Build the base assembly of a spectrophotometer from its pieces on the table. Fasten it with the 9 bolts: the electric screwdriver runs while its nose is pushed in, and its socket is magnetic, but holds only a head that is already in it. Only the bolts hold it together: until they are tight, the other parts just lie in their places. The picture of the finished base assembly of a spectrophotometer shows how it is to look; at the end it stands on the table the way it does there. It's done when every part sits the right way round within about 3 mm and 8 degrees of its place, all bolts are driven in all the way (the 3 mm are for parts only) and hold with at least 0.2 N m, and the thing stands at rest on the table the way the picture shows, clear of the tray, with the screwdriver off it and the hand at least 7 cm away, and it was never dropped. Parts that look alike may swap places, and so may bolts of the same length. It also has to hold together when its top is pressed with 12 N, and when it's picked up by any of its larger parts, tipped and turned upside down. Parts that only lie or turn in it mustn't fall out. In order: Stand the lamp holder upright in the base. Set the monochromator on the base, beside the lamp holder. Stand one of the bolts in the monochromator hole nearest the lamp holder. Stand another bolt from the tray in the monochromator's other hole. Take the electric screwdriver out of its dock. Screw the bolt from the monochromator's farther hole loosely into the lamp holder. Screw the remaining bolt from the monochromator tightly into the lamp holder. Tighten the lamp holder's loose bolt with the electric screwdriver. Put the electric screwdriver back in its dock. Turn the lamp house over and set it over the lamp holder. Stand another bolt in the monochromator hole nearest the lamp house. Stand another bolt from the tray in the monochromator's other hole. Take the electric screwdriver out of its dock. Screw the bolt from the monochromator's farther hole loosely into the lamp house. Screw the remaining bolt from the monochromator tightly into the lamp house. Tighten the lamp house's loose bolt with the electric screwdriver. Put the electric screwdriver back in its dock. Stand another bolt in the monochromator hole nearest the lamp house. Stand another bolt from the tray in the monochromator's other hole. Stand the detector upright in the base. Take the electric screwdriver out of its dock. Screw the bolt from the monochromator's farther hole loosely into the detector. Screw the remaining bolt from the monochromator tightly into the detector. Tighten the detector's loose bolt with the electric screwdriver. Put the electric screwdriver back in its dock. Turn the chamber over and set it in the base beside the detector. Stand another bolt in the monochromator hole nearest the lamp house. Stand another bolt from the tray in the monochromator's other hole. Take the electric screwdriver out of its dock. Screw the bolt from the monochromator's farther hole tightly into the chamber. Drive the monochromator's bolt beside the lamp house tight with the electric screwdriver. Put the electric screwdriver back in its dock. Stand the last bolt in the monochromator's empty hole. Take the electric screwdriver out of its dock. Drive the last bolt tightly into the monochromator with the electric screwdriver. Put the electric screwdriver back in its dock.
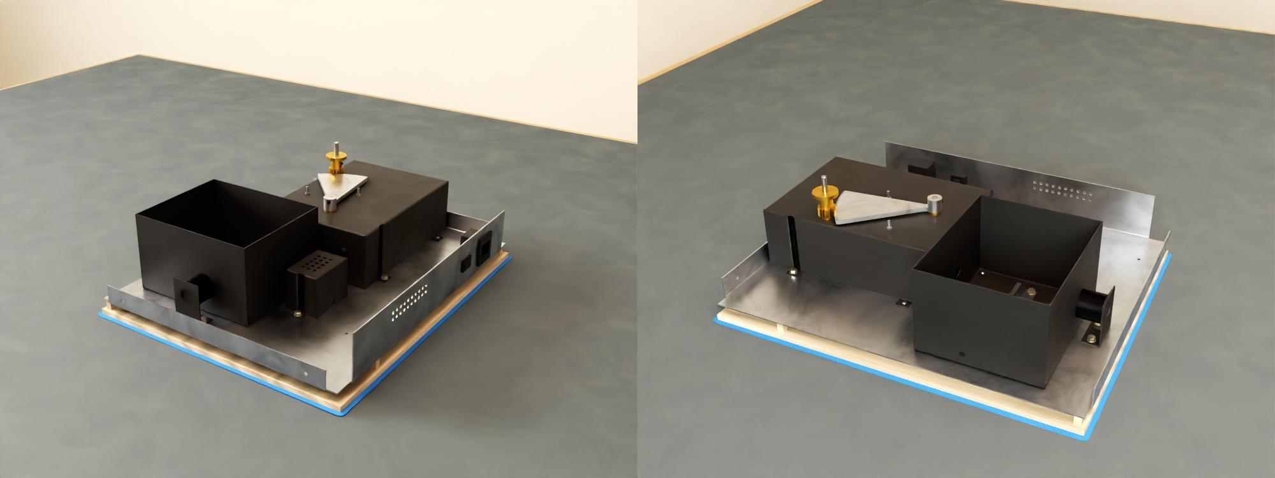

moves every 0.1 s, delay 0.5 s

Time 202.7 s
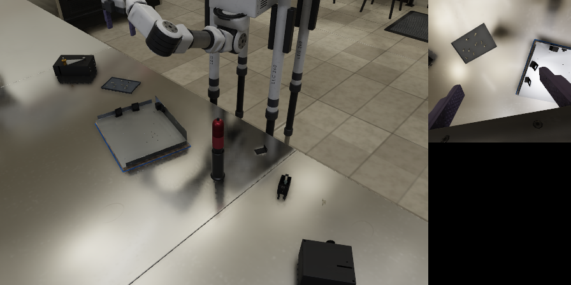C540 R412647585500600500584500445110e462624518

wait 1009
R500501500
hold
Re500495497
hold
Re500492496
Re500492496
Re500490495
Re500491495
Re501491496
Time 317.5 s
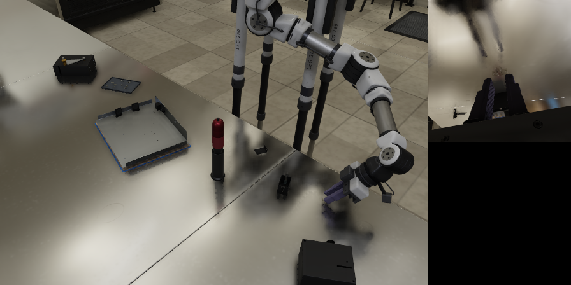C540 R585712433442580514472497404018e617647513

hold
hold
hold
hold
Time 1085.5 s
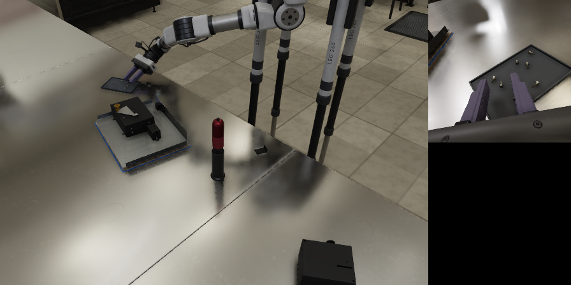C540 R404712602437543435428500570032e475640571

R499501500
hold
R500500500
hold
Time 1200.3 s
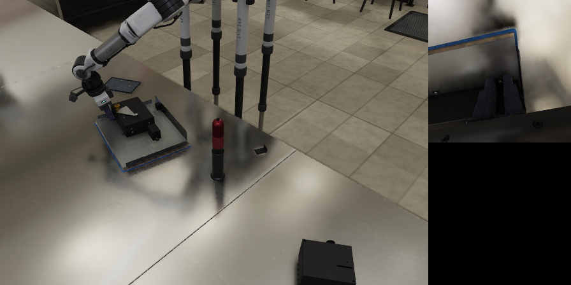C540 R402711534520597511447501585012e464602532

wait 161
R500499500
R499496499
R498492499500500500540
R497484498500500500540
R498475497500500500540
R504469493500500501540e518489500
R512467488500499501540e528491498
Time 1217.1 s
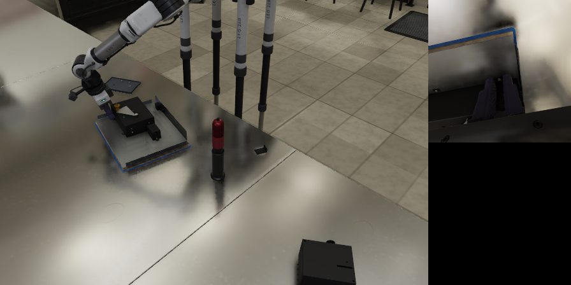C540 R402711534520597512447501585012e464602532

R521468483499499501528
R527471481499499501500e536486501
R531475479499498501500e541495501
R533478476499498502500
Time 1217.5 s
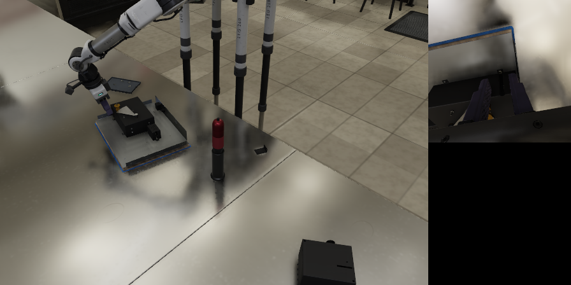C540 R401702533520597511447501585035e465598533

R535482474499498502500e540496505
R537484473499498502500e542503505
R539485473499498502500
R539485472498499502500
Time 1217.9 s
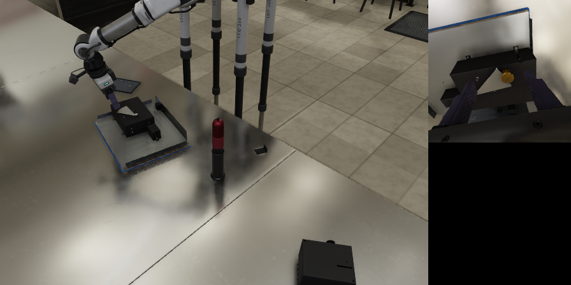C540 R409690527518598510446501584070e479592533

R538485472498499501500e531496510
R538486472499498501500e533508509
R538487473499498502500
R538487474498498502500e527503511
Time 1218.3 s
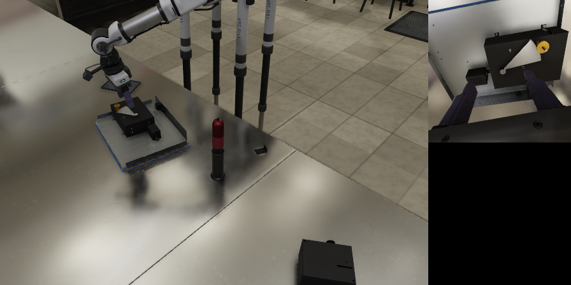C540 R425681516514599509443501582070e497591535

R537485475498498501500
R536485476499498501500
R536485475499498502500
R538485474499498502500
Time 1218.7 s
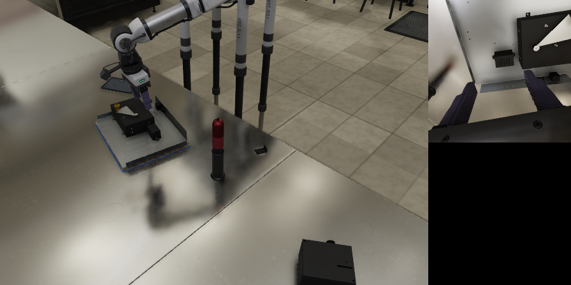C540 R444674502511599507441500581070e512591540

R539485473498499502500
R538486472498499502500
R537487471499498502500
R537487471499498502500
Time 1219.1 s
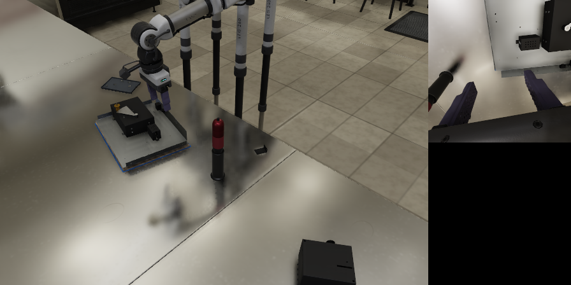C540 R458668493508600505439501579070e523591545

R538488473499498502500
R538490475498498501500
R535494477498498501500
R531497480499498501500
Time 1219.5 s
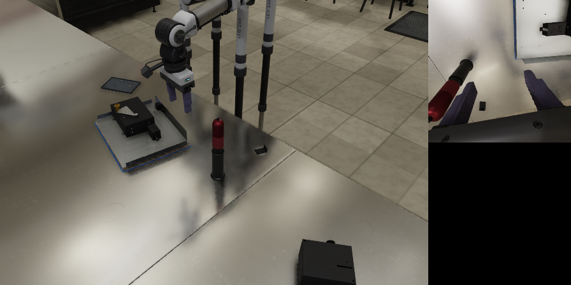C540 R477661480504600503437500577070e529591549

R524498484499499501500
R515499489
R507499494
R502500498
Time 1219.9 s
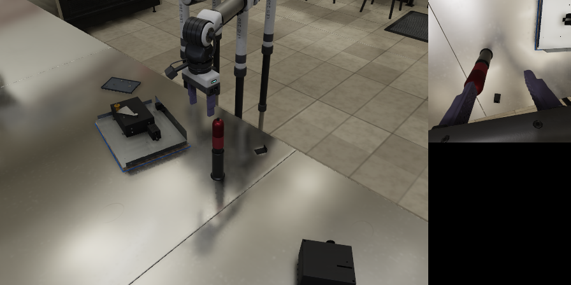C540 R492657469501600502435500576070e531593550

hold
hold
hold
hold
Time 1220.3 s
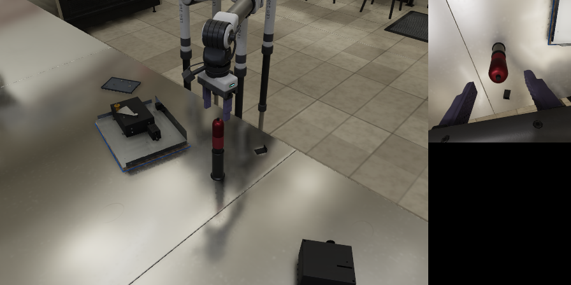C540 R503656462500600500433499575070e531596548

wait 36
R500501500
R500502501500500501500
R501507501
R501512502
R501520501
R501527500
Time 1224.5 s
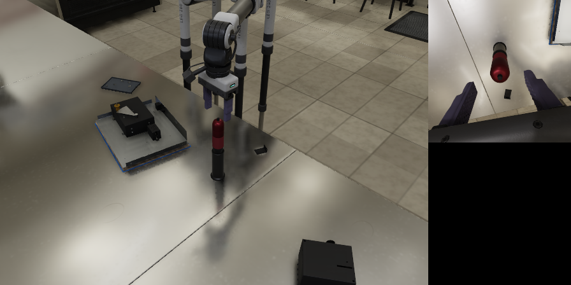C540 R503656462500600500433500575070e530596548

R501532500
R501532501
R500528501
R500522500
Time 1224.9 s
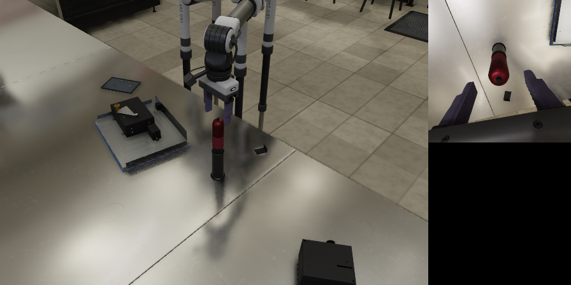C540 R504660463499600500433499575070e532597549

R499514500
R500507500
R500503500
hold
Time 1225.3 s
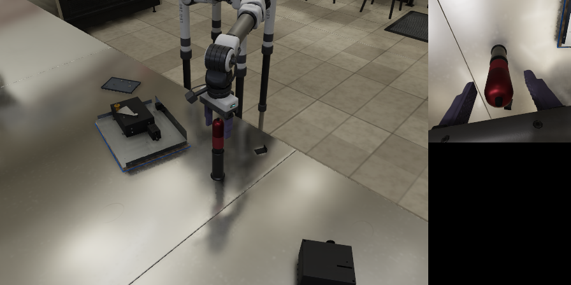C540 R504673463499600500433499575070e533603548

hold
hold
hold
hold
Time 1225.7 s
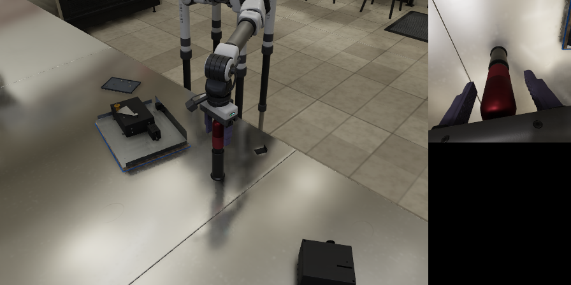C540 R504678463499600500433499575070e533606547

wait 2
R500500500500500500460
R500500500500500500460
R500500500500500500460
hold
R500500500500500500460
R500500500500500500460
R500500501500500500490
R499499501500500500490
R499499501500500500490
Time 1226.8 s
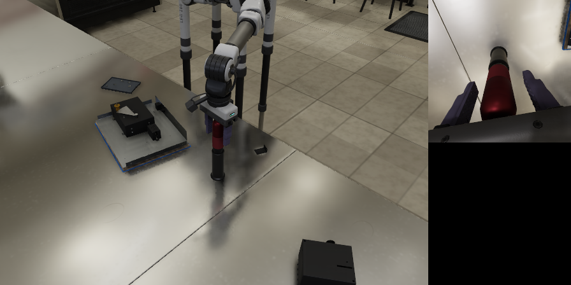C540 R504679463499600500433499575059e533607547

hold
hold
hold
hold
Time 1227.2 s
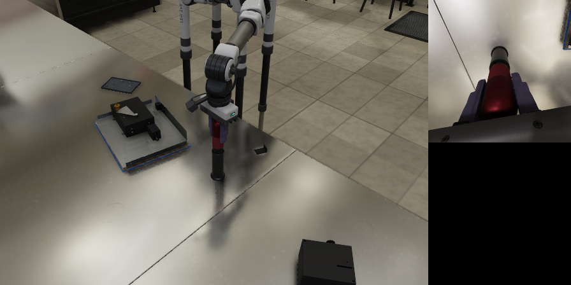C540 R504678463499600500433500575035e533607548

hold
hold
hold
hold
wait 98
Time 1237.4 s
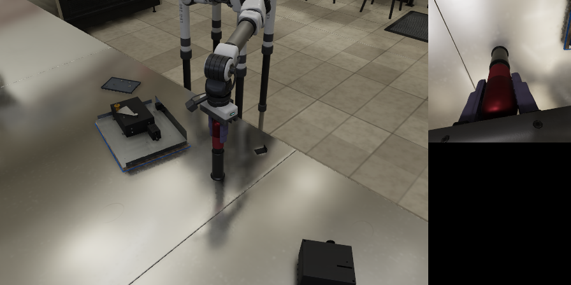C540 R504678463500600499433501575035e533606548

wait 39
R499497500
R499493500
R499485500
R500475500
R501468500
R500465500
R500462500
R500461499
R499463501
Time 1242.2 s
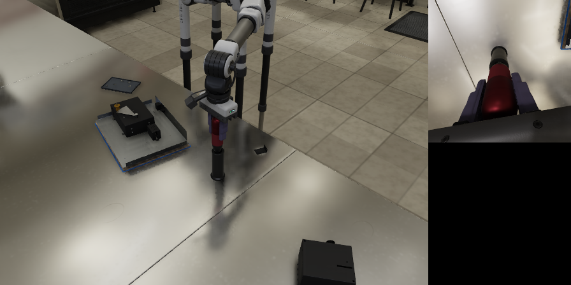C540 R504674463499600500433500575035e533605548

R494469506500502500500
R487477511500505500500
R477486516500507500500
R470493521501509500500
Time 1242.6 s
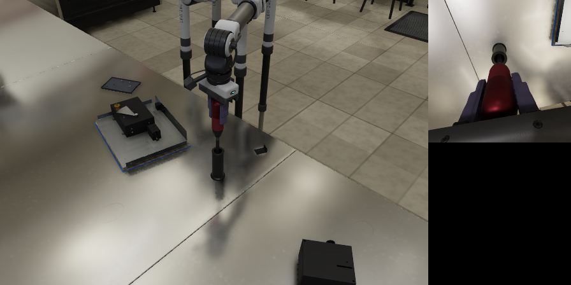C540 R504659462499600500433500575035e532598549

R466497524501511500500
R464498525500512500500
R463499525500511500500
R464498525501511500500e501505498
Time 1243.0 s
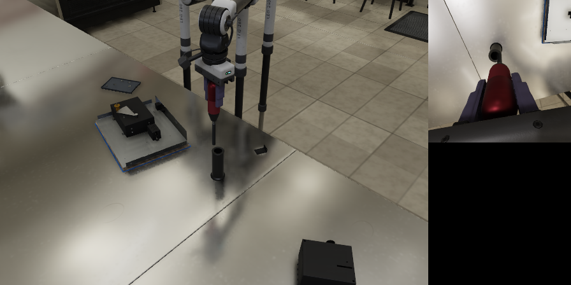C540 R500647466499600499437500578035e531592551

R464498526501512500500
R464500525500511500500
R464499525500511500500
R464499525500512500500
